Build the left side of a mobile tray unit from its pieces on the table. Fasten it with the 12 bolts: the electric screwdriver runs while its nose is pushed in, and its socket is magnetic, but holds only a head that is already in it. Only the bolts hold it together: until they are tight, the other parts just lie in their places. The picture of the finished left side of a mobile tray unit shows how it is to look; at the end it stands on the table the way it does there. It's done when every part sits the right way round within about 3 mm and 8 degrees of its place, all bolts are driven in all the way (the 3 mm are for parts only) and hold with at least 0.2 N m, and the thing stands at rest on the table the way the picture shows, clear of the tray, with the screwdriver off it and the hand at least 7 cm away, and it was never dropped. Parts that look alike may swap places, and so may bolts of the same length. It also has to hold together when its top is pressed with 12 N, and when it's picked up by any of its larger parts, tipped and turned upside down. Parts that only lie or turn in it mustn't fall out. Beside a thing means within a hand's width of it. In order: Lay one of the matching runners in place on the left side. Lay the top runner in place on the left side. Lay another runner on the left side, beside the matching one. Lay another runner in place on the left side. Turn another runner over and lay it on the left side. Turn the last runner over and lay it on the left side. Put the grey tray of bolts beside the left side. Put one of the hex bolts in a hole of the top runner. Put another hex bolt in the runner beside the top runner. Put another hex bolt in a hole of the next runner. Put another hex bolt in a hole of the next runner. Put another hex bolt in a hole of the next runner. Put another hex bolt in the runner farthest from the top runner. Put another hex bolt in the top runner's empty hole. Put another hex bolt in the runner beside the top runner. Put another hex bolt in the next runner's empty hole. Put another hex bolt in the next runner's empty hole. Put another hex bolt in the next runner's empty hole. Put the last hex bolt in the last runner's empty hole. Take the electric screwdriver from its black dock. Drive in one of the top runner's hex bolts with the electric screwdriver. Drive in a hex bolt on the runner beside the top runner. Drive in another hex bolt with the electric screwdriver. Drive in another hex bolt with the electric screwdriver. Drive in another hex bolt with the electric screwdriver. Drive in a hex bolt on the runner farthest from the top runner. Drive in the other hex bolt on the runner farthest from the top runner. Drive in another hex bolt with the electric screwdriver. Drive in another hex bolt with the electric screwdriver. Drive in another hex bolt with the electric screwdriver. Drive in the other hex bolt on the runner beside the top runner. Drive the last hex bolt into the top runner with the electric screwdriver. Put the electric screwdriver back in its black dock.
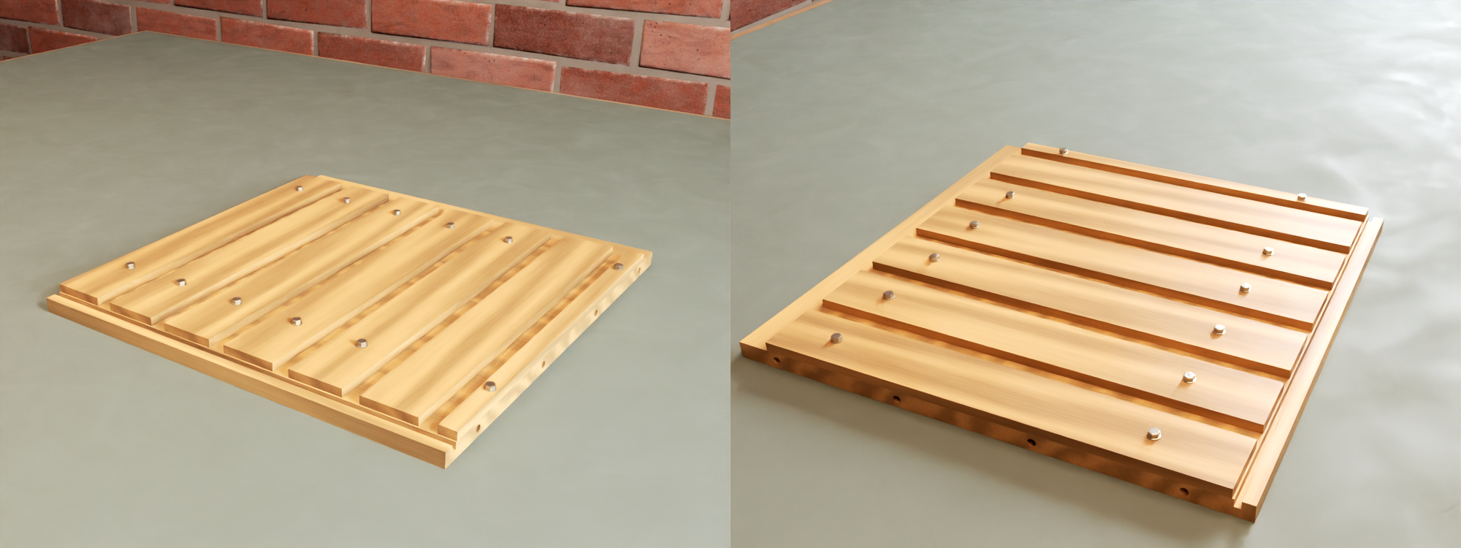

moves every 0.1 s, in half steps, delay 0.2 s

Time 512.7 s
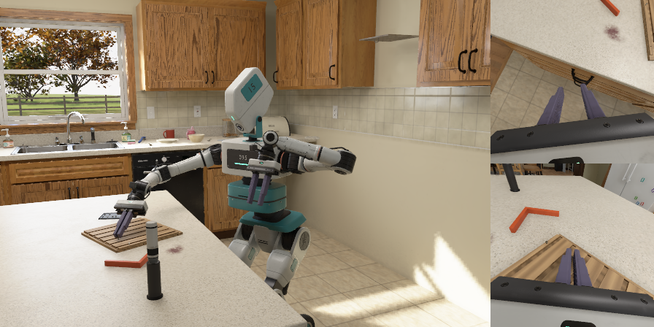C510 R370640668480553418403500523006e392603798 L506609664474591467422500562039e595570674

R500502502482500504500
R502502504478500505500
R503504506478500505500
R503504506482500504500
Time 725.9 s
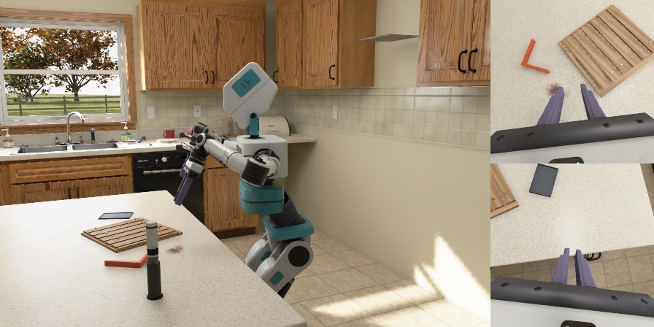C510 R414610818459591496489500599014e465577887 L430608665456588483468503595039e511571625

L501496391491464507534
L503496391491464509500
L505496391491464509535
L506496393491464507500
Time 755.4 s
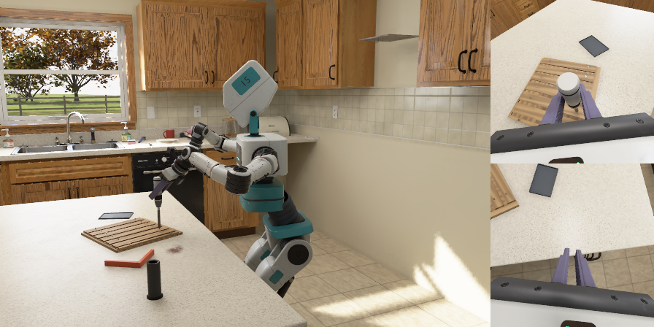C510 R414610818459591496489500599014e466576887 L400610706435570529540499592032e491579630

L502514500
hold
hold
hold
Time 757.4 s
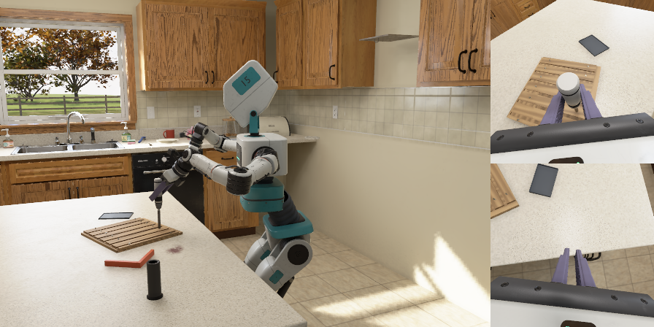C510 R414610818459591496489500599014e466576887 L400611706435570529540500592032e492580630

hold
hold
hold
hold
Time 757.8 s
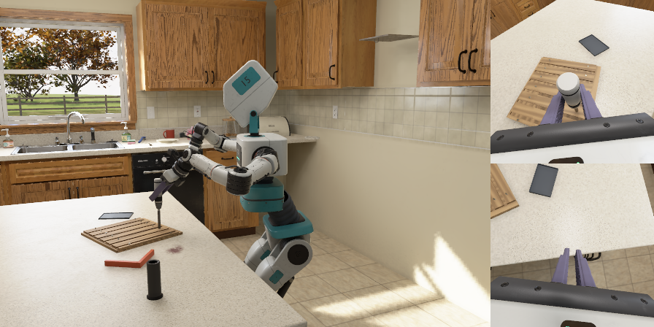C510 R414610818459591496489500599014e466576887 L400612706435570529540500592032e492580630

L502512498
hold
hold
L500512500
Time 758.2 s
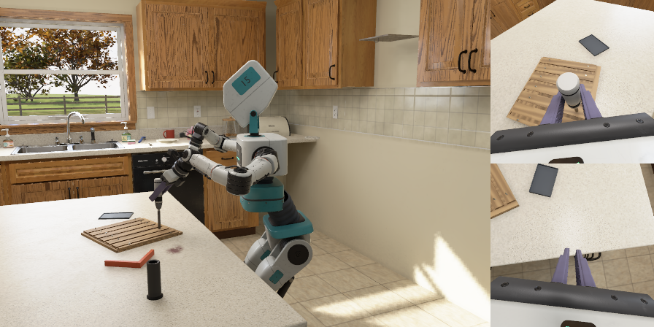C510 R414610818459591496489500599014e466576887 L400612706435570529540499592032e492580630

hold
hold
hold
L502512498
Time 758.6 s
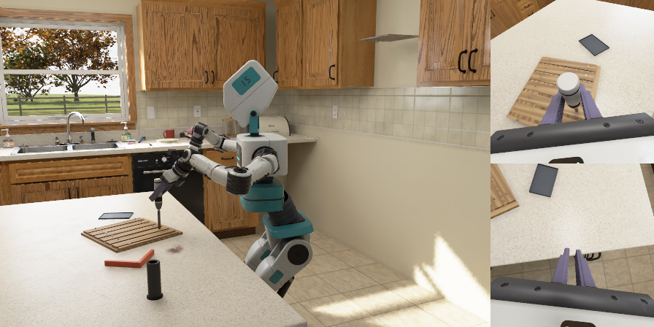C510 R414610818459591496489500599014e466576887 L400612706435570529540500592032e492580630

hold
hold
hold
hold
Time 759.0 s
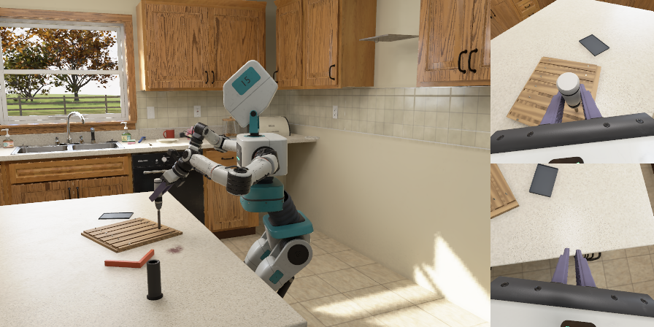C510 R414610818459591496489500599014e466576887 L400612706435570529540500592032e492580630

hold
hold
hold
hold
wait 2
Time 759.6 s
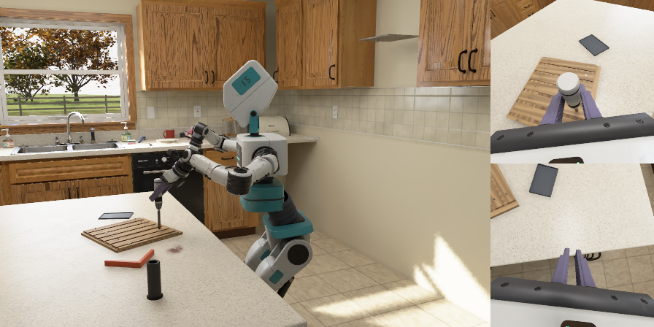C510 R414610818459591496489500599014e466576887 L400612706435570529540499592032e492580630

hold
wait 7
L500510498
L500506500
L501502506494500499500
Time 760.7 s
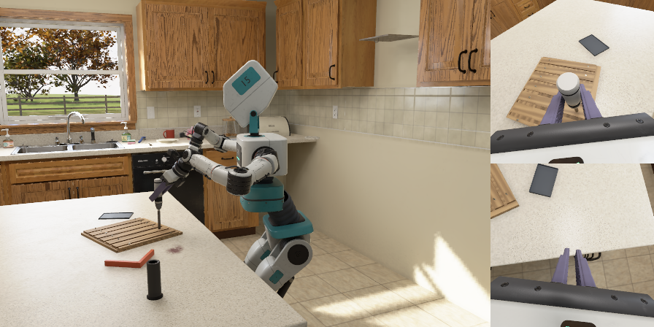C510 R414610818459591496489500599014e466576887 L400612706435570529540499592032e492580630

L504498516486500504500
L509500525479500507500
L514506533473500511500
L516508536469500514500
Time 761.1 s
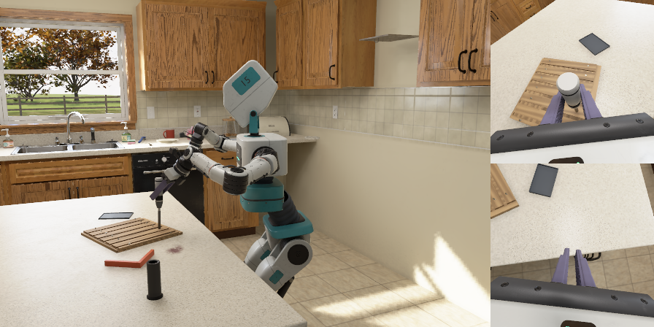C510 R414610818459591496489500599014e466576887 L401611709433570522540509591032e486579633

L514508537469502512500
L511504527477502509500
L505494511
L497484494504500498500
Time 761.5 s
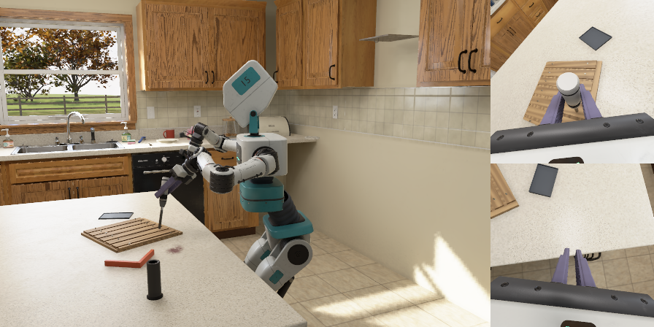C510 R414610818459591496489500599014e466576887 L404613717426567507538533586032e474580641

L489476479519500492500
L476476481529500489500
L459480491533500486500
L450488502529500489500
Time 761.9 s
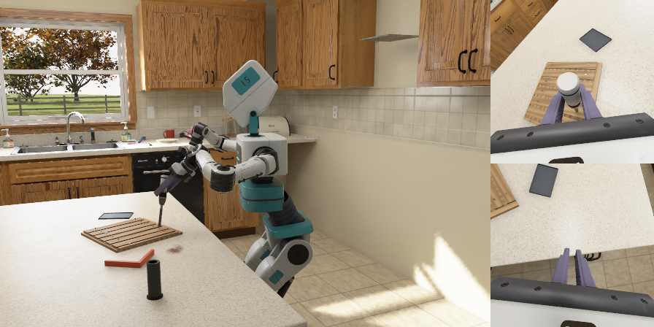C510 R414610818459591496489500599014e466576887 L401609714430570515539520590032e479579637

L453496510523500493500e495502505
L467504510516500496500
L486510504508500497500
L498512500
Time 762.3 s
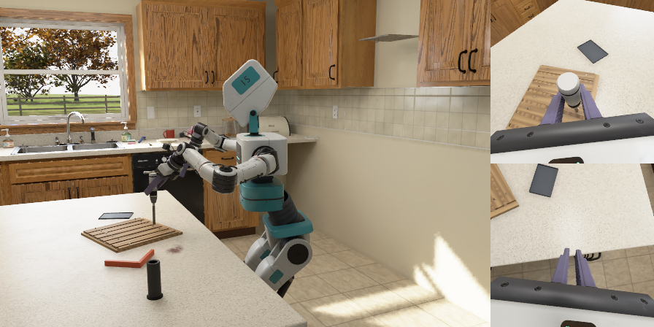C510 R414610818459591496489500599014e466575887 L391608715435571528540501592032e478579638

L504508500
L506504501
L504504504
L500506504
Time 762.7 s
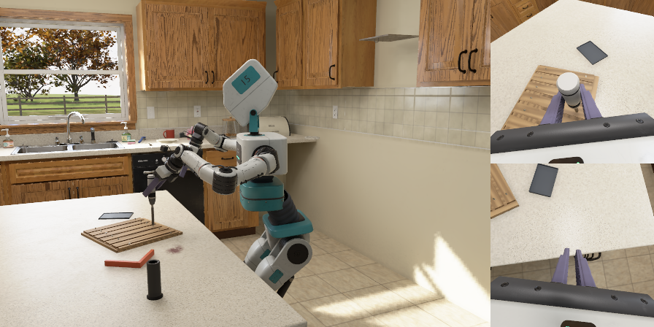C510 R414610818459591496489500599014e466575887 L391609715435570529540500592032e479580637

L496506502
L494504501
L496504496
L500504496
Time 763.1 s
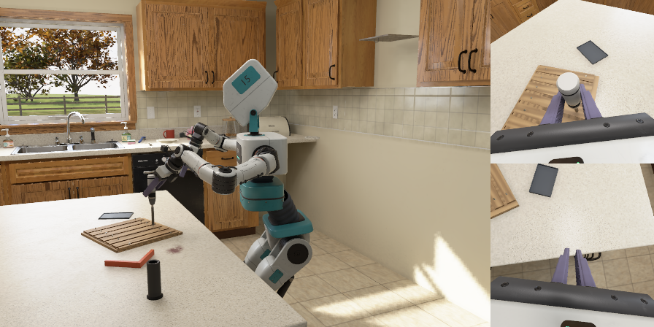C510 R414610818459591496489500599014e466575887 L391609715435571528540500592032e478580638

hold
L504508500
L504512500
L502514500
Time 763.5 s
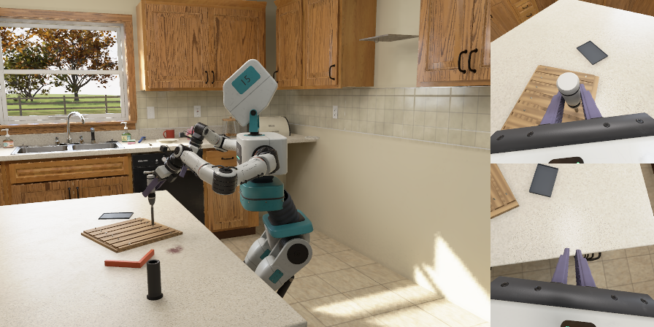C510 R414610818459591496489500599014e466575887 L391609715435570529540499592032e479580637

L502516500
hold
hold
hold
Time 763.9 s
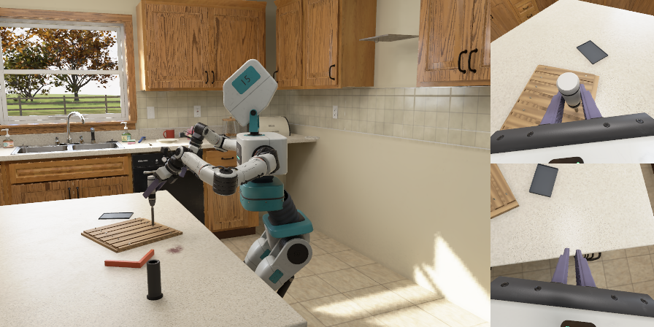C510 R414610818459591496489500599014e466575887 L391610715435570529540500592032e479581637

hold
hold
hold
L500512498
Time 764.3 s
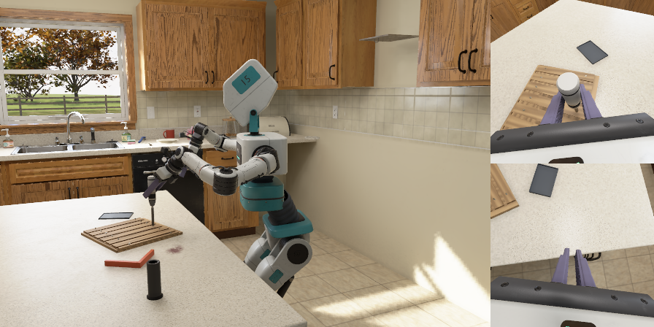C510 R414610818459591496489500599014e466575887 L391611715435570529540500592032e479581637

L500516498
hold
L502514500
hold
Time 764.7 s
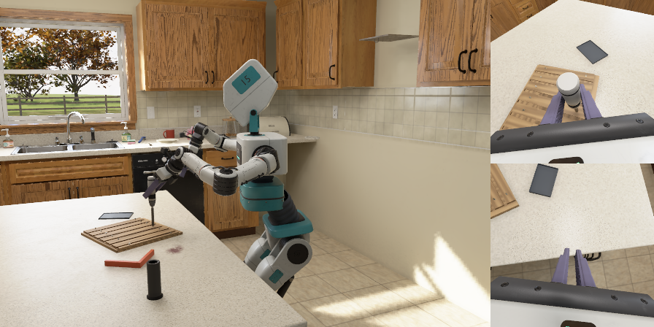C510 R414610818459591496489500599014e466575887 L391611715435570529540499592032e479581637

hold
hold
hold
hold
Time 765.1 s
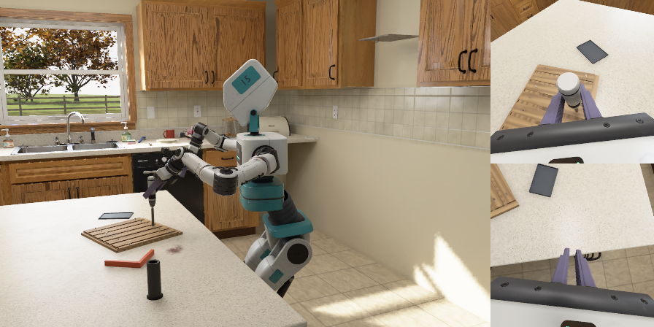C510 R414610818459591496489500599014e466575887 L391611715435570529540500592032e479581637

hold
hold
hold
hold
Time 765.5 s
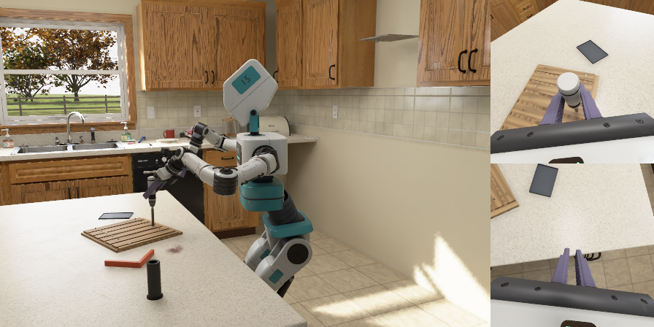C510 R414610818459591496489500599014e466575887 L391611715435570529540500592032e479581637

hold
hold
hold
L502514500
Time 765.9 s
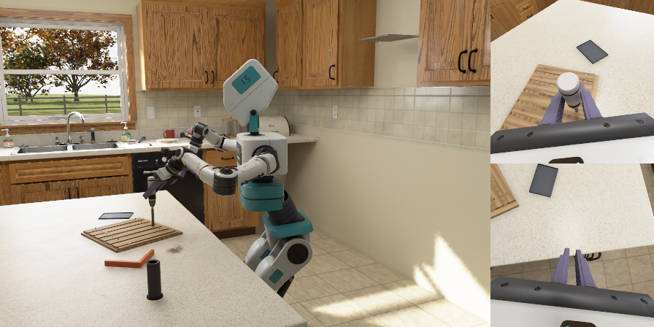C510 R414610818459591496489500599014e466575887 L391611715435570529540500592032e479581637

hold
hold
L500512498
hold
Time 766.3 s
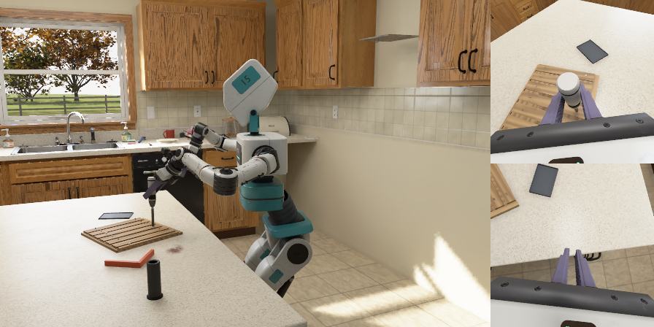C510 R414610818459591496489500599014e466575887 L391612715435570529540500592032e479581637

hold
hold
hold
hold
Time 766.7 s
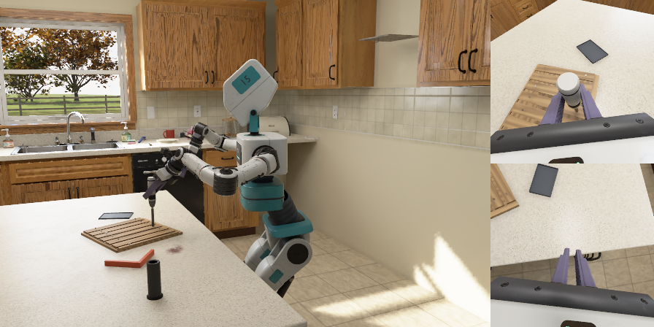C510 R414610818459591496489500599014e466575887 L391612715435570529540500592032e479581637

L502512500
hold
hold
hold
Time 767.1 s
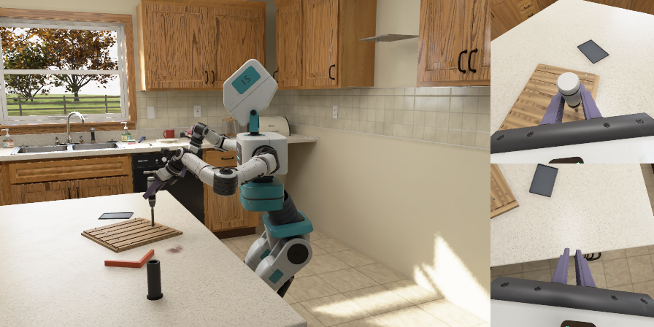C510 R414610818459591496489500599014e466575887 L391612715435570529540500592032e479582637

hold
hold
L502514498
hold
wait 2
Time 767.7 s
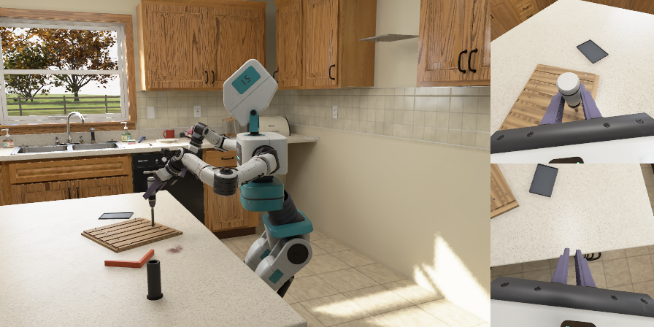C510 R414610818459591496489500599014e466575887 L391612715435570529540500592032e480582637

hold
hold
hold
hold
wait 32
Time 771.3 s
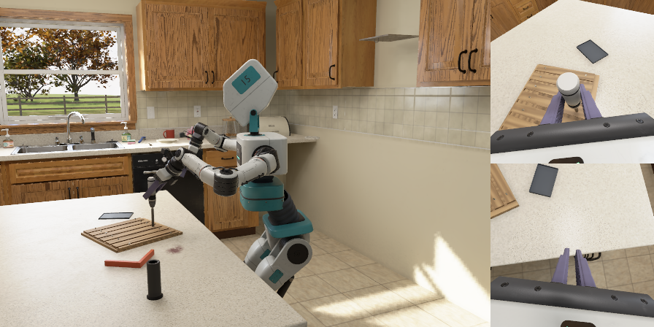C510 R414610818459591496489500599014e466575887 L391612715435570529540500592032e480582637

hold
hold
hold
hold
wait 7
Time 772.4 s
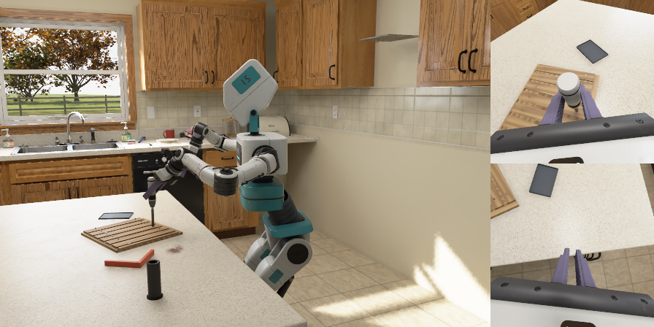C510 R414610818459591496489500599014e466575887 L391612715435570529540500592032e480582637

hold
hold
L500510500
L500506500
L500502504496500498500
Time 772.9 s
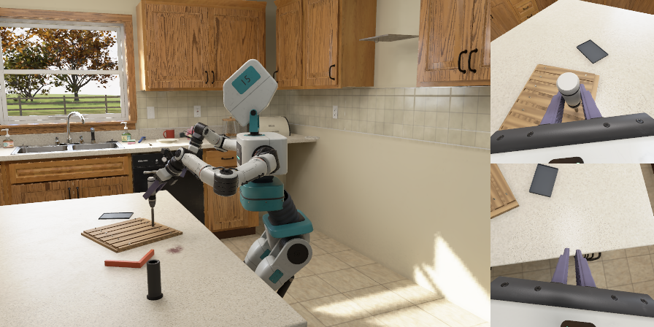C510 R414610818459591496489500599014e466575887 L391612715435570529540500592032e479582637

L503500512488500503500
L509502523479500507500
L514504531471500511500
L516508534469500512500
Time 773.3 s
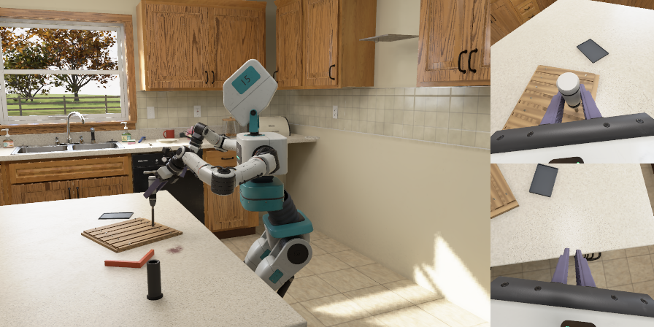C510 R414610818459591496489500599014e466575887 L392611718433570523540509591032e475581640

L516510534469500512500
L513506527475502509500
L506498513486502504500
L498486496502500498500
